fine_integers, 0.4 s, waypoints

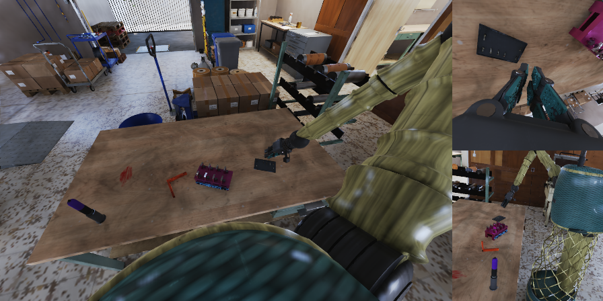R 541 -537 944, 50 17 -85, 39 83 40, 10. Base. Head -27 47. Camera 119 -41 1616, 61 -31 -73, -45 -89 0
54107,-53711,94381,6862,25540,4200,1041,0,0,0,-4715,8191

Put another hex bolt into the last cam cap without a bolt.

53030,-58559,89948,8532,23091,352,1041,-7,1,-8,-4708,8187
